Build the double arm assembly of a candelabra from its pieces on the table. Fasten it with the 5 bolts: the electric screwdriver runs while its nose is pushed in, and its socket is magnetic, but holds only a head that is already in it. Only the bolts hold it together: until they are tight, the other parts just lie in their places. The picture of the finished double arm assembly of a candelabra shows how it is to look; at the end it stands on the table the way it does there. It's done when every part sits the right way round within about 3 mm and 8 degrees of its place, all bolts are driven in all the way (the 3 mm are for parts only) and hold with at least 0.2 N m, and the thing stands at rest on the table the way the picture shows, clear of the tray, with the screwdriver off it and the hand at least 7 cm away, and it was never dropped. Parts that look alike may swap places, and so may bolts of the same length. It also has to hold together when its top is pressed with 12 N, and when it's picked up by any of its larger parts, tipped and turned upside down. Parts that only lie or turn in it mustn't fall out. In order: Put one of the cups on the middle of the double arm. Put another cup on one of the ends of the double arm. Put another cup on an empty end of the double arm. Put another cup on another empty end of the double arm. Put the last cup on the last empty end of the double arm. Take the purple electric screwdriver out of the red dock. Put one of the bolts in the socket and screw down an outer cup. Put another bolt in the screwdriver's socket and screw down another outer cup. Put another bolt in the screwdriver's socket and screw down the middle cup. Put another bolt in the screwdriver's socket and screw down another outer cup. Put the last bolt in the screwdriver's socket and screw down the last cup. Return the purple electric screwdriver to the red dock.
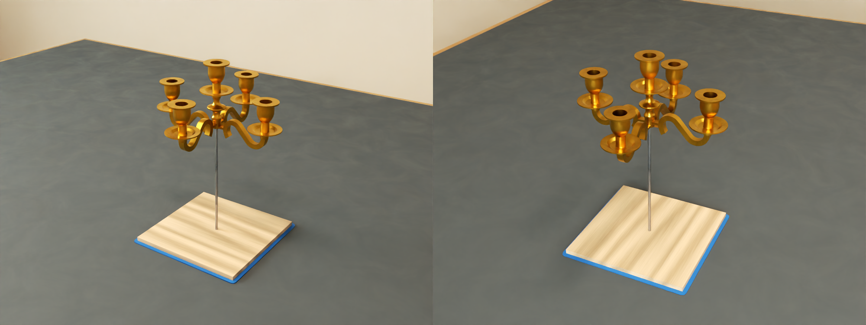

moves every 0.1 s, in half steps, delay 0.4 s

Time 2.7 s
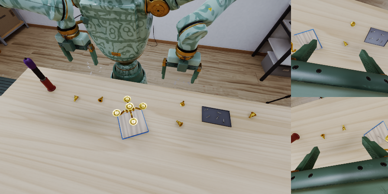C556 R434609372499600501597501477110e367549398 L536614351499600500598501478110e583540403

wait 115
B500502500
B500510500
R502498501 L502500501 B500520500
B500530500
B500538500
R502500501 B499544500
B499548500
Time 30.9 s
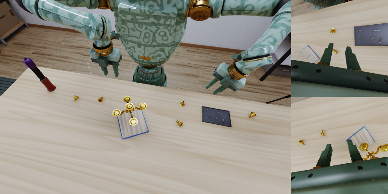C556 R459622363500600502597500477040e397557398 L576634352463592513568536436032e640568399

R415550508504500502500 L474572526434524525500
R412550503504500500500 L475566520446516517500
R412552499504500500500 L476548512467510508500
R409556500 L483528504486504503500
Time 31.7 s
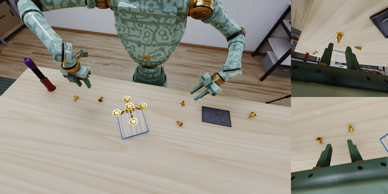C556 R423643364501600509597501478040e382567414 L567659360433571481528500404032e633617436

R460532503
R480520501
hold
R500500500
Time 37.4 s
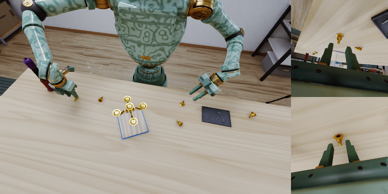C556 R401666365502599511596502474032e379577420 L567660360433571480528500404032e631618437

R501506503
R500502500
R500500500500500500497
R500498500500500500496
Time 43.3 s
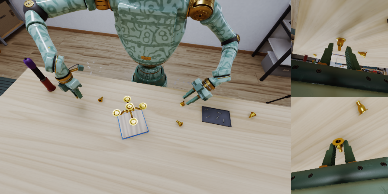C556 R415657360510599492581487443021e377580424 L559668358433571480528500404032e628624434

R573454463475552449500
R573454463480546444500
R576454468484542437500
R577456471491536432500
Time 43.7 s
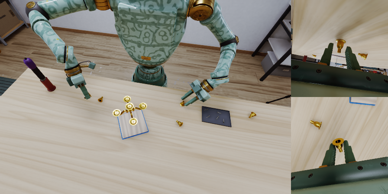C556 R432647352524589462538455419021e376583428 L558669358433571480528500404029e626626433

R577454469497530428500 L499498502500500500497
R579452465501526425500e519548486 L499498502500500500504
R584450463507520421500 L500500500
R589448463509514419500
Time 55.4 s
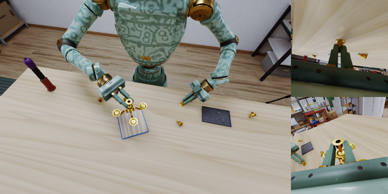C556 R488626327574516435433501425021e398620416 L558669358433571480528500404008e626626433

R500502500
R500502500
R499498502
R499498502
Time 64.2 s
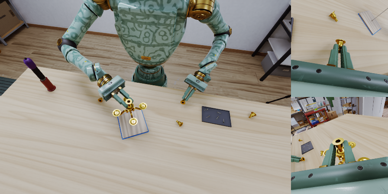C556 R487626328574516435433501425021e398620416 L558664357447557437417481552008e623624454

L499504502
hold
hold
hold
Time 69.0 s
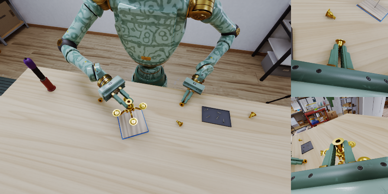C556 R487627328574516435433501425021e398620416 L558670357448554433421501562008e629619447

R500498500500500500497
R499500502500500500496
R500498500500500500508
R502498501
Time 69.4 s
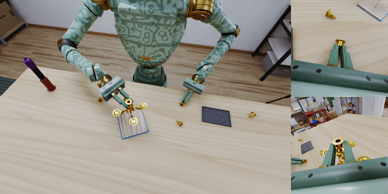C556 R487627328574516435433501425021e398621416 L558670357448554433421501562008e629619447

hold
hold
hold
hold
hold
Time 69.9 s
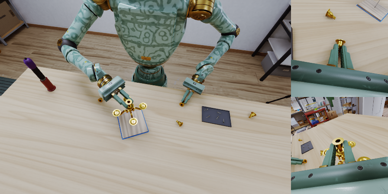C556 R487627328574517435433501425020e398620416 L558670357448554433421501562008e629619447

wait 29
L500500500500500500532
hold
hold
hold
L499496502
R500496500 L501486503503502499500
R499494502 L499478502512506498500e534466458
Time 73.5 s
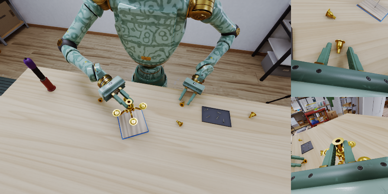C556 R487627328574516435433501425020e398621416 L558670357448554433421501562040e629619447

L495476502534514497500
R497498501 L490476504551520493500
R497500501 L493478506555522481500e539394335
L500478504553518472500e507442377
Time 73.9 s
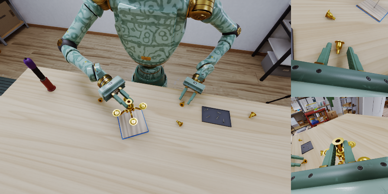C556 R487627328574516435433501425020e398621416 L558668357448555435422500563040e630618447

L504478506544510462500
L501478507537504452500
L504476502528496447500
L505474493520492446500
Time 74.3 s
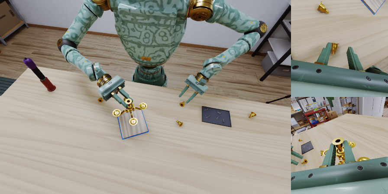C556 R487626328574517434433501425020e397621417 L556664357447577465430484569040e641600419

L500484489512492460500
L496496490505494476500
hold
L498500499500500496500
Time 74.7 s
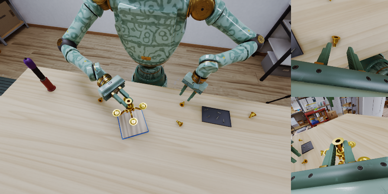C556 R487626328574517434433501425020e397620417 L557659358477597487425491565040e634607402

hold
hold
hold
hold
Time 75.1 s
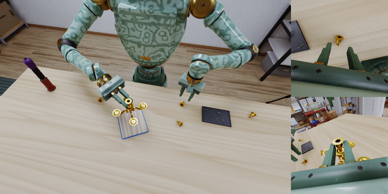C556 R487626328574516435433501425020e397620417 L557658356493599490422500562040e626612392

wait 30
R500500500
R500502500
hold
R499502502
hold
R499502502
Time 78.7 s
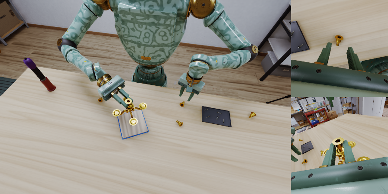C556 R487627328574517435433501425020e397620417 L556658356494599490422501563040e626613391

hold
R500502500
hold
R499498502
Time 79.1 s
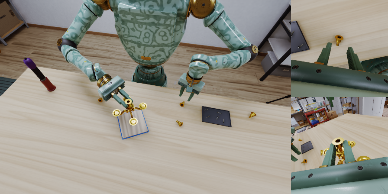C556 R487627328574516435433501425020e397620417 L556658356494599490422501563040e626613391

hold
hold
hold
hold
hold
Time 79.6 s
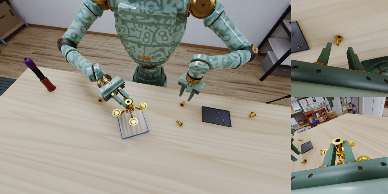C556 R487627328574516435433501425020e397620417 L556658356494599490422501563040e626613391

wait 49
R502500501500500500516
hold
hold
hold
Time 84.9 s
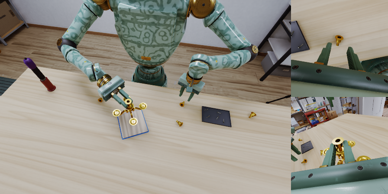C556 R487627328574516435433501425020e397620417 L556658356494599490422501563040e626613391

R497498503 L500500500500500500497
R487494512 L500506500500500500508
R474492526506498500500 L501514503500500500508
R458502545529492497500 L502528501500498500500
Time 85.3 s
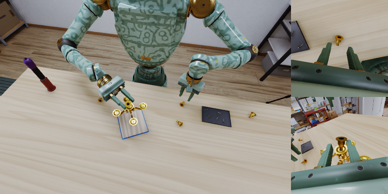C556 R487627328574517435433501425036e397621417 L556658356494599490422501563040e626613391

R443514559556484495504e436420519 L500540500500496500497
R441528565576480499500 L498546499
R449534566585478502500 L499546502500498500497
R454534561582482510500 L502534501
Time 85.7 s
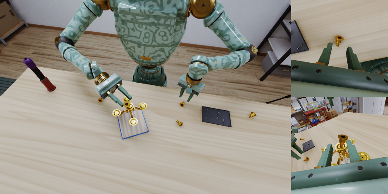C556 R483627332575519436434505425036e394619419 L556661356494599490422501562037e626613392

R454536555576486520500 L501522498498500499497
R454540550566496529500 L499512497
R453540546556506538500 L500506500
R452540539546518547500
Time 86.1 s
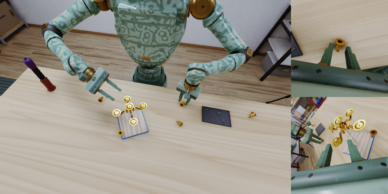C556 R471632345581547465443545431040e384604422 L556670356494599491421501561031e624618394

R451542534536530554500 L500500500499500502497
R447544535526542558500 L500498500499500502508
R440542536517554563500 L500498500500500500497
R431544541511562563500
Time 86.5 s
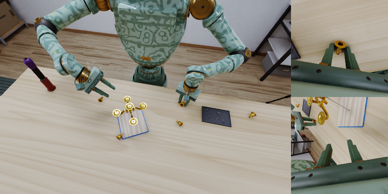C556 R461641355567574492431557456040e383595418 L556673356494599490421501561028e624619395

R433546542504562558500
R452540532500546541500
R474530517501526524500 L500500500500500500508
R488518508502512512500 L500500500500500500497
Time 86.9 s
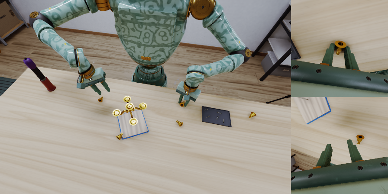C556 R448651363522597489402522499040e382588415 L556673356494599490421501561026e624619396

hold
L499498502500500500497
hold
hold
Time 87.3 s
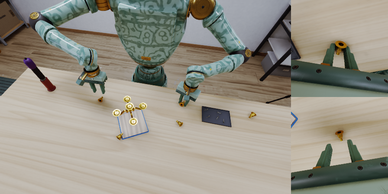C556 R441658367499599488403502522040e383588414 L556673356494599490421501561020e624619396

hold
hold
hold
hold
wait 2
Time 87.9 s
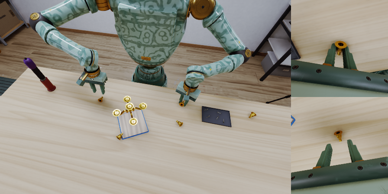C556 R441658367498599488403501523040e383588414 L556673356494599490421501561019e624619395

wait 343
L502496501
R491498496502506496500 L500484500
R477496488503516493500 L496466498
R454496479505532489500 L491438494
R437494470507546483500 L487418488
R423494462512556481500 L486428486
R416494457514558482500 L486454488
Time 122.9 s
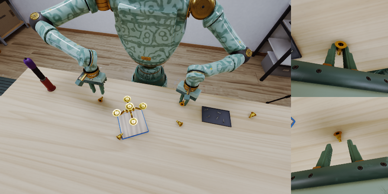C556 R439658366500599489403503526040e383588414 L556671356494599490421501561019e624619395

R415492454516560483500 L492478493
R416492457516558483500
R422490459517556485500
R428488464518552488500 L500500500
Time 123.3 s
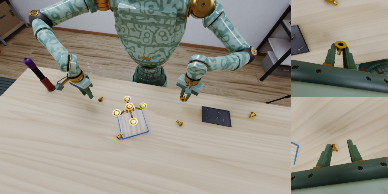C556 R423657357510599495423511562040e380589420 L553655353494599490421501561019e623613387

R448490474514536493500
R465494486508522497500
R483496493503512499500
hold
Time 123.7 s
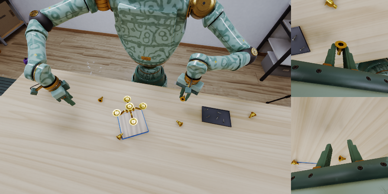C556 R407655349520598501452509587040e381589419 L553655353494599490421501561019e622612386

L500498500
hold
hold
hold
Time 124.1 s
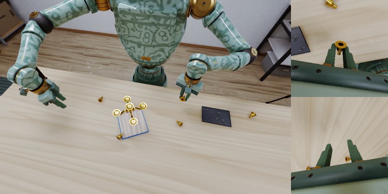C556 R401654346524597503466505594040e382588415 L553655353494599490421501561019e622613386

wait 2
L497500501 B500500501
L496500500 B500500503
L494498498500502500500 B500500505
L491498496500504500500 B500500506
L486500497500504500500 B500500508
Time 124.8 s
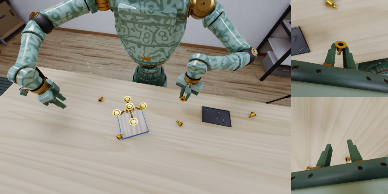C556 R401654346523597503466505594040e382589415 L553655352494599490421501561019e622612386

L484500496500504500500e483514493 B500500511
L483498495500504500500 B500500513
L479498494499506502500 B500500514
L477498493499506502500 B500500516
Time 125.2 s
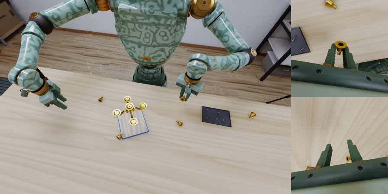C556 R403654344523597503465505593040e383589414 L553655352494599490421501561019e622613386

L475500492500506500500 B500500518
L473500491500508500500 B500500518
L471498491500508500500 B500500519
L468498489500508500500 B500500521
